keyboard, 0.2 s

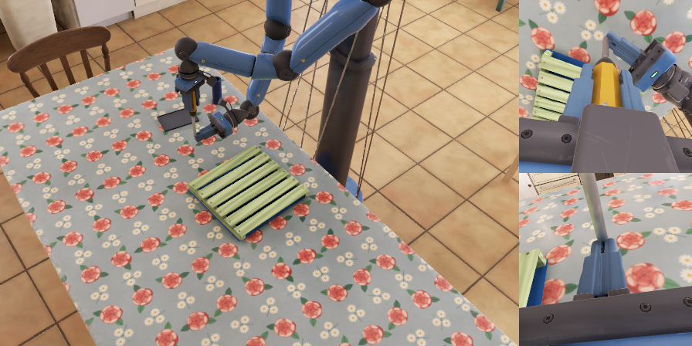R -194 1324 1388, -84 17 -51, -52 0 85, 2. L -205 1164 1383, 0 100 0, 60 0 80, 29. Base. Camera 1414, 2 74 68, 100 -2 0

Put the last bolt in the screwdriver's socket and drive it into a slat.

R> z15 L> x28
